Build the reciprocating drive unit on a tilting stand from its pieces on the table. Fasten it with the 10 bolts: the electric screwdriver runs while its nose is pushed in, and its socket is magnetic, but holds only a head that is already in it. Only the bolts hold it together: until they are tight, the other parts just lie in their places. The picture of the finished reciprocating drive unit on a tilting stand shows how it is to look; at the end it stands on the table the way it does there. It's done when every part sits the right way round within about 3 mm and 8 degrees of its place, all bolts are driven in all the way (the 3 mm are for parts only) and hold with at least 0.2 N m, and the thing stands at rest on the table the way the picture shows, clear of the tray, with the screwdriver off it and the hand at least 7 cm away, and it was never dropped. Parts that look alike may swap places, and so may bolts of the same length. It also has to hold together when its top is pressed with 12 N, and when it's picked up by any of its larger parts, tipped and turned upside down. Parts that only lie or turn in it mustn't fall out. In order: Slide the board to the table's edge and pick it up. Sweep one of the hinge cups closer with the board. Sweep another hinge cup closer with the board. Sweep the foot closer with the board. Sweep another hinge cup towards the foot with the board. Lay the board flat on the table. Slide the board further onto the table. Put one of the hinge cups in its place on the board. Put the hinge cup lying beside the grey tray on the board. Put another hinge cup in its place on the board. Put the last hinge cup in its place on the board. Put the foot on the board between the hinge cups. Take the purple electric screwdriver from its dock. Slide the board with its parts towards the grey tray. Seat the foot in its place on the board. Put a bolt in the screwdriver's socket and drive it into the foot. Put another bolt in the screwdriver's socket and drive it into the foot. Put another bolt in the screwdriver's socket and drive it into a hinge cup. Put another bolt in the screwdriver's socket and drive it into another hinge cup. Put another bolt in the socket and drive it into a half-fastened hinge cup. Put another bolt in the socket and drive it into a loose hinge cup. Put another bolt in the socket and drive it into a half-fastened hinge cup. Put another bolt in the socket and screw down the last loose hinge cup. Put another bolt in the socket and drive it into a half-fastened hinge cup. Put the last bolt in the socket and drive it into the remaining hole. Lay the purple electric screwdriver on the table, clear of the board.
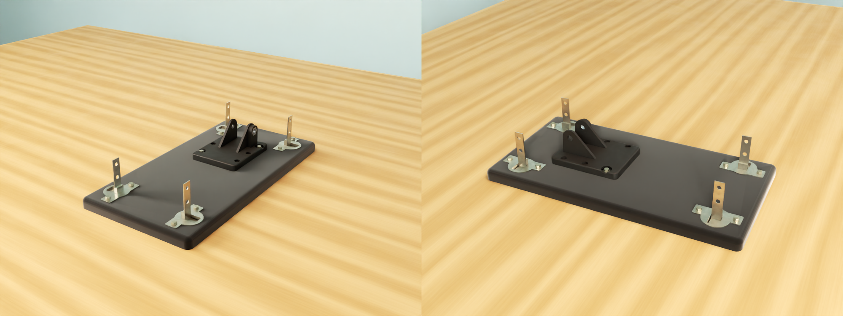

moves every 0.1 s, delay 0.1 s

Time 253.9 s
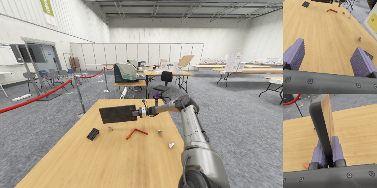C522 R477614429400509497497500600013e561567372 L429602164517509598598493483094e489634093 E420522

R500484503
R500490502
hold
hold
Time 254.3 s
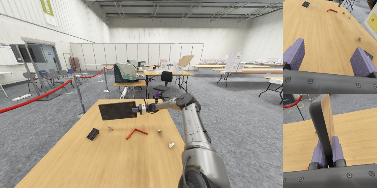C522 R477608429400509497497500600013e562565371 L429602164517509598598493483094e489634093 E420522

hold
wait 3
R500495501 L500497500
R500490501 L500491500e500491500
R500484501 L500485501e500484500
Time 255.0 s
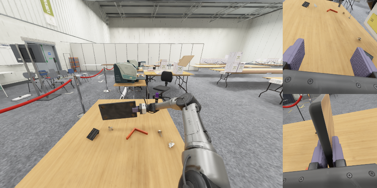C522 R477607429400509497497500600013e562563371 L429601164517509598598493483094e488633093 E420522

R499479501 L499481501e501479501
R499476500e501478500 L499478501e500477501
R500470500e502473500 L500472500e501472501
R500467501e502470500 L500469500e501468501
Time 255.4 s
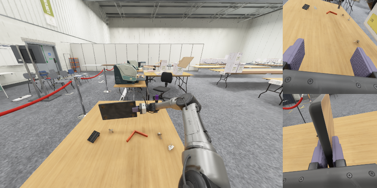C522 R479602422400509496496500600013e565557364 L433595157517509598598493484094e493627085 E420522

R499465501e501467501 L500466500e502464502
R499464500e501465502 L500465501e503462504
R499463500e503464503 L500464501e504461506
R500464501e504464504 L500465500e505460508
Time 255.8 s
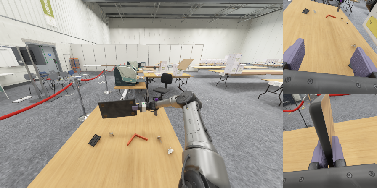C522 R478599425400509496496500600013e563555367 L433593159516509598599493485094e493625086 E420522

R500465501e504464505 L499466500e506461511
R500468501e505466506 L499469501e507463513
R499470501e506468507 L499472501e509465514
R499475501e506472508 L500476500e510469516
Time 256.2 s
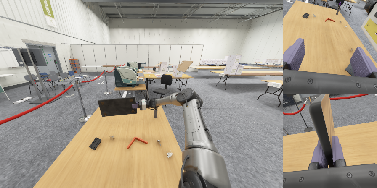C522 R481595426400509496496500600013e565553366 L434589160516509598598493484094e492623086 E420522

R500480501e507476508 L500480500e510473517
R500485501e507482508 L500486501e510478516
R500490501e506487508 L500492501e510484516
Re506493507 Le508491514
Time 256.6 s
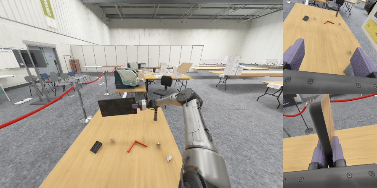C522 R481599428400509497497500600013e565556369 L432592163517509598598493483094e490626089 E420522

Le506494511
Re503500503
hold
hold
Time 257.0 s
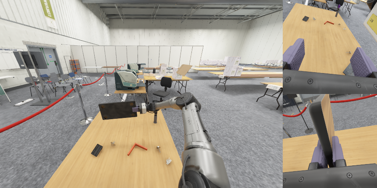C521 R482605426400509497497500600013e566561368 L433599161517509598598493483094e494631090 E420522

hold
B497499500
B490498500
B481497500
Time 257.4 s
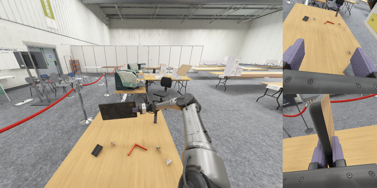C521 R482606426400509497497500600013e567563368 L434599161517509598598493483094e494632090 E420522

B472495500
B465493500
R501498501 L501500501 B458492500
B451491500
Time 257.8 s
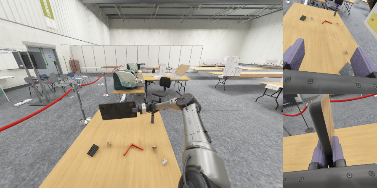C522 R484608423400509498498500600013e568565364 L432601159519509598598493482094e491634086 E420522

B445490499
B440489499
B437488500
B434487500
